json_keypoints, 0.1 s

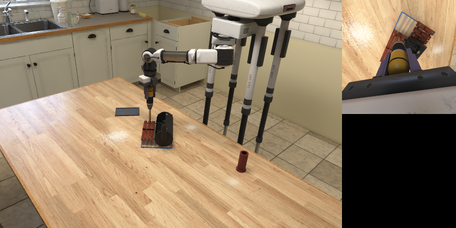R 712 -82 208, 0 0 -100, -100 4 0, 36. Base. Camera 1571 998 891, -60 -63 -50, -74 67 4
{"arm": {"points": [712.0, -82.2, 328.2, 739.8, -82.9, 208.2, 683.9, -80.9, 208.2]}, "base": [0.0, 0.0, 0.000]}

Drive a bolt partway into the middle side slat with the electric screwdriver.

{"arm": {"points": [712.6, -83.0, 329.2, 722.3, -84.8, 209.2, 702.8, -80.6, 209.2]}, "base": [0.0, -0.2, 0.000]}
